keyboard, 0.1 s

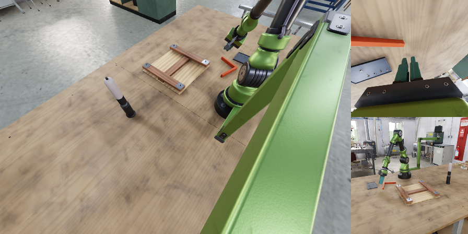R 329 454 741, -2 85 52, -84 -29 45, 10. Camera 527, 0 88 47, 100 0 0

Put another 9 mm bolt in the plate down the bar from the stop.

> d16 r1 w1 i1 e1 l2
